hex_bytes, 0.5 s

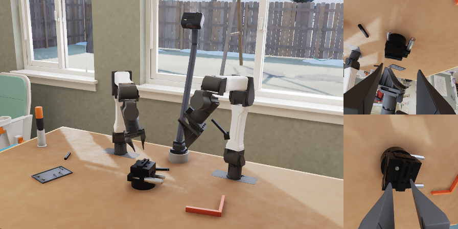R -127 572 1444, 25 96 -11, 96 -24 14, 34. L 83 503 1343, -58 79 18, -30 0 -95, 64. Camera 728, 1 28 96, 100 -2 0

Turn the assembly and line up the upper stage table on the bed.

74B87A83DAB7743B788B780080080080080080026C
